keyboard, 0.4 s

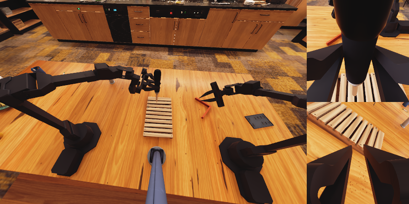R 291 495 381, -91 40 -7, -28 -50 82, 14. L 24 379 379, 93 33 -13, -14 1 -99, 29. Camera 659, 0 81 59, 100 0 0

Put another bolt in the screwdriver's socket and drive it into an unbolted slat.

R> d82 f14 w30 i19 q5 l13 L> a43 f53 w11 q4 j1 x5
